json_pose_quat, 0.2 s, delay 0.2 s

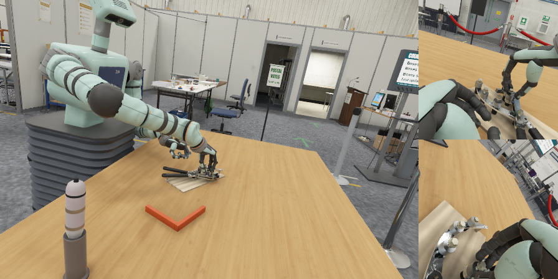R 601 -86 49, 10 3 -99, 66 75 9, 13, tips 12 27 105, 20 52 106, 5 52 105. L 483 -56 54, 44 -74 -50, -86 -51 0, 4, tips 15 -27 90, 15 -52 91, 5 -36 62. Base. Camera 739 -945 449, -16 94 -30, 97 21 14
{"right": {"position": [0.601, -0.086, 0.049], "rotation": [0.042, 0.353, 0.934, 0.032], "gripper": 0.013, "thumb": [0.012, 0.027, 0.105], "index": [0.020, 0.052, 0.106], "middle": [0.005, 0.052, 0.105]}, "left": {"position": [0.483, -0.056, 0.054], "rotation": [0.248, 0.753, -0.430, 0.432], "gripper": 0.004, "thumb": [0.015, -0.027, 0.090], "index": [0.015, -0.052, 0.091], "middle": [0.005, -0.036, 0.062]}, "base": [0.000, 0.000, 0.000]}

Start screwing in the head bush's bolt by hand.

{"right": {"position": [0.604, -0.087, 0.051], "rotation": [0.051, 0.043, 0.998, 0.023], "gripper": 0.012, "middle": [0.005, 0.051, 0.104]}, "left": {"position": [0.482, -0.055, 0.054]}}
